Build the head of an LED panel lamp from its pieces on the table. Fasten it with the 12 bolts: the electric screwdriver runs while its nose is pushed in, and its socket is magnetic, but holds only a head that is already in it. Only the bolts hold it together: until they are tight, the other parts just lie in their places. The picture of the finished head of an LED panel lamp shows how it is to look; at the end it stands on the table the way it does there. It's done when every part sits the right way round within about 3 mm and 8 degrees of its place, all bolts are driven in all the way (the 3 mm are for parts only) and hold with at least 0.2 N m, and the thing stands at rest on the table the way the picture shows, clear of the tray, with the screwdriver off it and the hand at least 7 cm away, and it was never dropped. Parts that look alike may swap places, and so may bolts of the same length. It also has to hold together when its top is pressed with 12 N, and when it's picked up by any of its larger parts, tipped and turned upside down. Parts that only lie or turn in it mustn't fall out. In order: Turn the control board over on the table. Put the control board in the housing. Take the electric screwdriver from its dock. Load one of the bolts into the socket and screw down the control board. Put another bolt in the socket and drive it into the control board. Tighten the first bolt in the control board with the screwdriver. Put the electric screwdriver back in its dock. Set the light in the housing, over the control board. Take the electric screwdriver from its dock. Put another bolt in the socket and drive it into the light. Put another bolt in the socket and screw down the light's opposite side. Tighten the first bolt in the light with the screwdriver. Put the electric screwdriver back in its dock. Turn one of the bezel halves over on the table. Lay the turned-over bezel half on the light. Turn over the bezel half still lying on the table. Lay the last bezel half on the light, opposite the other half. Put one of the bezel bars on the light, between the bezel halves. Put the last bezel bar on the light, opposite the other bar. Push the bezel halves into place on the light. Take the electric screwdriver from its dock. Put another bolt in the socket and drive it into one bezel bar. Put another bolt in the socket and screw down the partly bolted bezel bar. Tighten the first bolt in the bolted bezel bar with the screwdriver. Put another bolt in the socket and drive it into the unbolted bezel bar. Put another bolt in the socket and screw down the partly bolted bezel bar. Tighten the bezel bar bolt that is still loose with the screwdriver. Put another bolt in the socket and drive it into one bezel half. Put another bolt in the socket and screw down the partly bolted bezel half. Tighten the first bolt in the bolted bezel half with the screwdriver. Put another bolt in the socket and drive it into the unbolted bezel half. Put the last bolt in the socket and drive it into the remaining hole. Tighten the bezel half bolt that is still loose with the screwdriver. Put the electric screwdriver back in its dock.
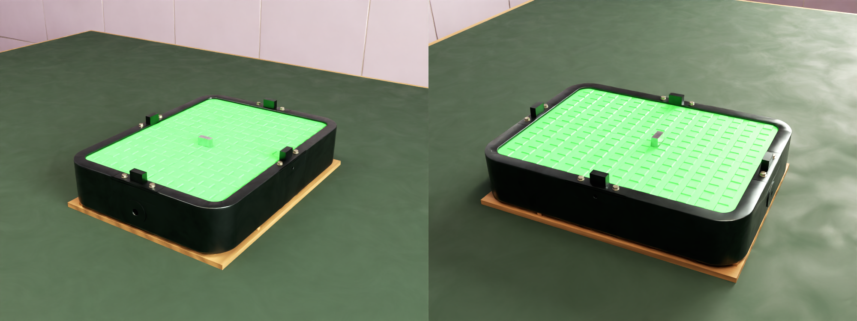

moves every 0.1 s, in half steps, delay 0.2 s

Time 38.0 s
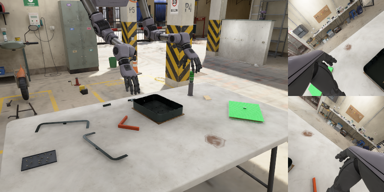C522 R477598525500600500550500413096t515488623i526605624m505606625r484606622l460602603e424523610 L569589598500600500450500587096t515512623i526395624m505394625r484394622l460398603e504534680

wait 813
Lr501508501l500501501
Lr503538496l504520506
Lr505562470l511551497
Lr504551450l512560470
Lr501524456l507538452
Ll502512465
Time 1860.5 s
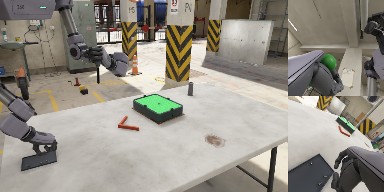C522 R383649445500600500574500568001t515535609i522559610m505544574r489540566l473538560e315556467 L421542498406484470469574559000t515478623i519472615m505457576r489461575l474464573e394553568

hold
hold
hold
hold
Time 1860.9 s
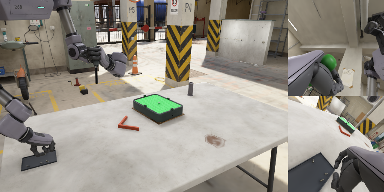C522 R383649445500600500574500568001t515535609i522559610m505544574r489540566l473538560e315556467 L421542498406485470469574559000t515478623i519472615m505457576r489461575l474464573e393553567

hold
hold
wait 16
R500506500 L500504500
R500520500e500520500 L500518500e500520500
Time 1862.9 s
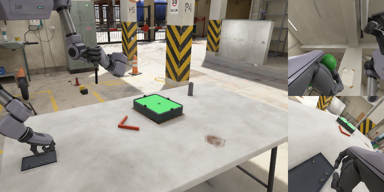C522 R383649445500600500574500568001t515535609i522559610m505544574r489540566l473538560e315556466 L421542498406485470469574559000t515478623i519472614m505457576r489461575l474464573e393553567

R502534500e498538501 L500534500e500538500
R500540500e496546501 L500540500e500546500
R500532500e498534500 L500530500e500534500
R500516498 L500514500
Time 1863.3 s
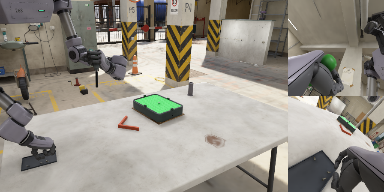C522 R383656445500600500574500568001t515535609i522559610m505544574r489540566l473538560e315562466 L421549498406485470469574559000t515478623i519472614m505457576r489461575l474464573e393560567

L500504500
hold
hold
hold
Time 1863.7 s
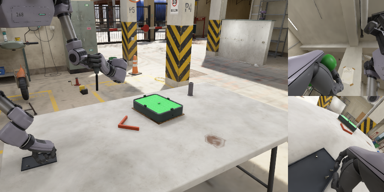C522 R383658445500600500574500568001t515535609i522559610m505544574r489540566l473538560e315564466 L421551498406485470469574559000t515478623i519472614m505457576r489461575l474464573e393562567

hold
hold
hold
hold
hold
hold
hold
hold
hold
hold
hold
hold
hold
hold
hold
Li499515486
hold
hold
Li499515487
hold
hold
Li499515487
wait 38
R501500502
R503502505
R502506507500498500500
R504510509
R504512507
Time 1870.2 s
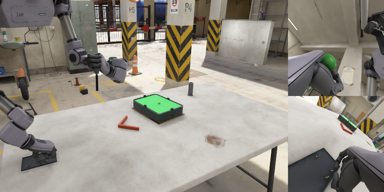C522 R383658445500600500574500568001t515535609i522559610m505544574r489540566l473538560e316564467 L421551498406485470469574559000t515478623i519472614m505457576r489461575l474464573e393562567

R503514505
R500510500
hold
R500502500
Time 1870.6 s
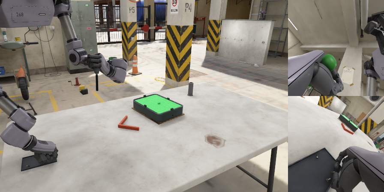C522 R384661447500600500573500568001t515535609i522559610m505544574r489540566l473538560e318564467 L421551498406485470469574559000t515478623i519472614m505457576r489461575l474464573e393562567

hold
hold
hold
Rt501500500
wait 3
Li499515486
hold
R500502500
Rt500499500 Li499515487
hold
hold
Li499515487
Rt500499501
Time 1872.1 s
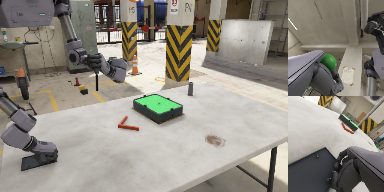C522 R384661447500600500573500568001t516535608i522559610m505544574r489540566l473538560e318564467 L421551498406485470469574559000t515478623i519472615m505457576r489461575l474464573e393562567

Rt499499501
hold
hold
Rt500499502
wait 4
Rt499499501
hold
hold
Ri500499500
Rt500500499
Rt501502499i500498499m500500498r500500498l500500498
Ri500498499m500500497r500500497
Rt500502500m500500497r500500497l500500497
Rm500500497r500500497
Rt500501500i500499500m500500497r500501498l500500498
Rt500501500r500501498
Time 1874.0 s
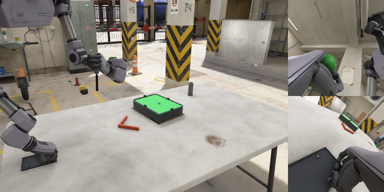C522 R384661447500600500573500568000t516537607i522556609m505544571r489540563l473538557e318564467 L421551498406485470469574559000t515478623i519472614m505457576r489461575l474464573e393562567

Rt500499501i500501501m500500502r500500502l500500501
R500500502i500501501m500500505r500499505l500499504
R499502504m500500505
R499504506
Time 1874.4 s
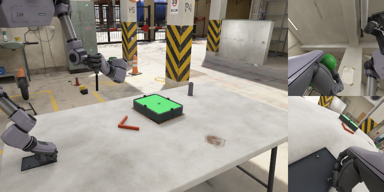C522 R384661447500600500573500568000t516537608i522556609m505544572r489540564l473538557e318564467 L421551498406485470469574559000t515478623i519472614m505457576r489461575l474464573e393562567

R499502506
hold
hold
hold
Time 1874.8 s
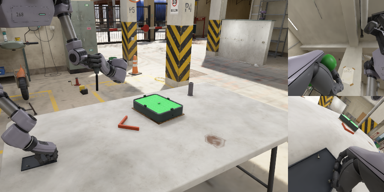C522 R384662448500600500573500568000t516537608i522556610m505544574r489540566l473537559e318564468 L421551498406485470469574559000t515478623i519472614m505457576r489461575l474464573e393562567

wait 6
Rt500498500i500502500
R500502500
hold
R500502500
hold
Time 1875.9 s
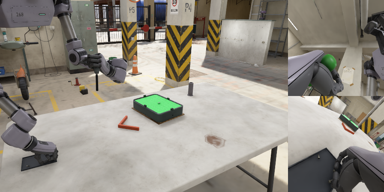C522 R384662448500600500573500568001t515535608i522558609m505544574r489540566l473537559e318564468 L421551498406485470469574559000t515478623i519472614m505457576r489461575l474464573e393562567

hold
Rt499499501
hold
Rt499498501
Ri500501501
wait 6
Rt500498502
Ri500502501
hold
hold
hold
Li499515486
hold
R502502500
R504502501i500500501 Li499515487
hold
R502502500t499502500i499497500
Rt499505500i499494500 Li499515487
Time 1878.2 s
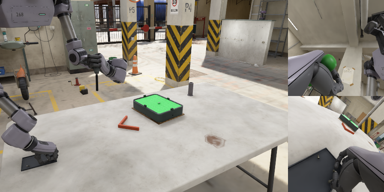C522 R384662448500600500573500568002t516534609i522559610m505544574r489540566l473537559e318564468 L421551498406485470469574559000t515478623i519472614m505457576r489461575l474464573e393562567

R500500500
R500500500t500504500i499494500
Rt501504500
hold
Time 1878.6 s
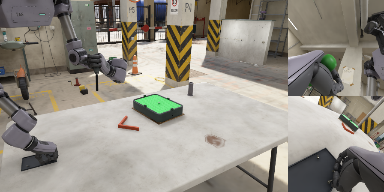C522 R384662448500600500573500568000t515539609i521553610m505544574r489540566l473537559e318564468 L421551498406485470469574559000t515478623i519472615m505457576r489461575l474464573e393562567

Rt501501499i500498498
Rt501503497i500495496m500500497r500500497l500500498
Rt501504497
Ri500494496m500500497r500500497l500500497
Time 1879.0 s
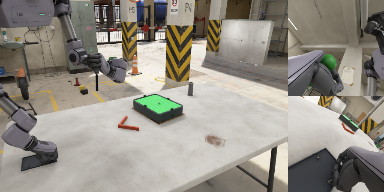C522 R384662448500600500573500568000t515540609i521551610m505544574r489540566l473537559e318564468 L421551498406485470469574559000t515478623i519472615m505457576r489461575l474464573e393562567

Ri500495497m500500497r500500497
Rt501503499m500500497r500500497l500500498
Rm500500497r500500497l500500498
Rm500500497r500501498l500501498
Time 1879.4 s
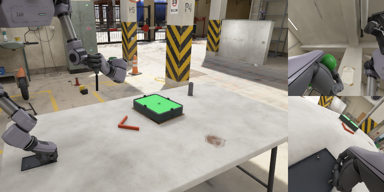C522 R384662448500600500573500568000t515540608i521550610m505544570r489540561l473537556e318564468 L421551498406485470469574559000t515478623i519472615m505457576r489461575l474464573e393562567

hold
Rr500501499l500501499
Rr500501499l500501499
hold
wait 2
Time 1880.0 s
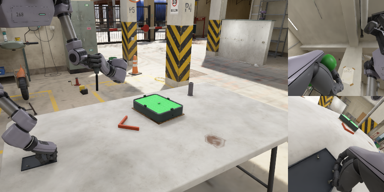C522 R384662448500600500573500568000t515540608i521550610m505544566r488542558l473539553e318564468 L421551498406485470469574559000t515478623i519472614m505457576r489461575l474464573e393562567

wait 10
R500500500
R500498500
R500492500
R500486500
R500480500
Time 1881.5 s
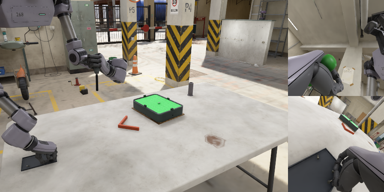C522 R384661448500600500573500568000t515540608i521550609m505544566r488542558l473539553e318564468 L421551498406485470469574559000t515478623i519472614m505457576r489461575l474464573e393562567

R502478499
R502480499
R502484499
R500492500
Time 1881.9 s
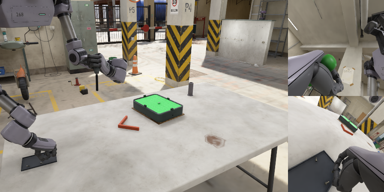C522 R384657448500600500573500568000t515540608i521550609m505544566r488542558l473539553e315564469 L421551498406485470469574559000t515478623i519472614m505457576r489461575l474464573e393562567

hold
hold
hold
hold
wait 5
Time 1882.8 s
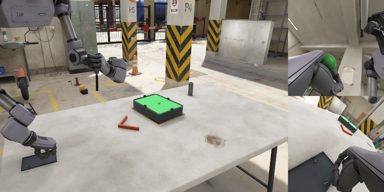C522 R384656448500600500573500568000t515540608i521550609m505544566r488542558l473539553e314564469 L421551498406485470469574559000t515478623i519472615m505457576r489461575l474464573e393562567

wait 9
Li499515486
hold
hold
Li499515487
hold
hold
R502494500 Li499515487
R504486499502500500500 L500500498
R511476498506504501500 L501500496
R521466497511508505500 L503500495499500498500
R532458495517512506500 L504500491497500497500
R547452493523516508500 L505500487496498499500
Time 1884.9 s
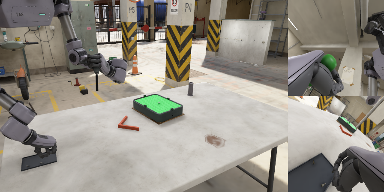C522 R386652448499600503574498567000t515540608i521550609m505544566r488542558l473539553e314564468 L421551498406485470469575559000t515478623i519472615m505457576r489461575l474464573e393561567

R551450492526518511500 L504500484496498499500
R551450492530520511500 L503502486497500497500
R551450492530520511500 L503502486497500497500
R552452490529520509500 L504502484496500499500
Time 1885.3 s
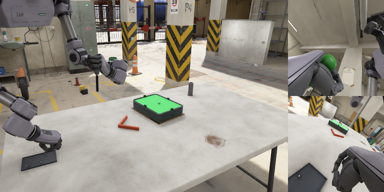C522 R395641447494598521582493557000t515540608i521550609m505544566r488542558l473539553e321564462 L422551495406484469468576556000t515478623i519472615m505457576r489461575l474464573e395560564

R553454492531520510500 L503502486496498499500
R553452492530520511500 L503500486497498497500
R556450491530522511500 L504500484497500497500
R554450490528522511500 L504502484497500497500
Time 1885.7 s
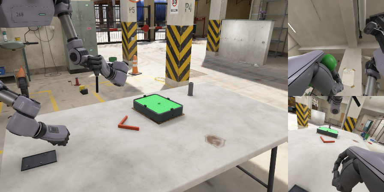C522 R406631446492590543590488542000t515540608i521550609m505544566r488542558l473539553e329562455 L422552492406483469468578554000t515478623i519472615m505457576r489461575l474464573e397559561

R554452489529520509500 L501504486496500499500
R552452490531520510500 L501504486496500499500
R554452490530522511500 L503502486497500497500
R554452490530522511500 L503502486497498497500
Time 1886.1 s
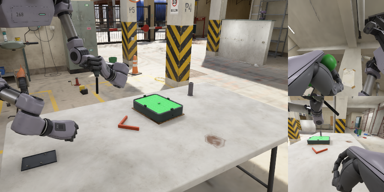C522 R417620445493578562596488525000t515540608i521550609m505544566r488542558l473539553e337559450 L423553489406482470468579552000t515478623i519472614m505457576r489461575l474464573e399558557

R553454492531520510500 L501502486
R551454492529520509500 L502502484498500500500
R553452492528522511500 L500502484496500499500
R553454494528522511500 L499502485
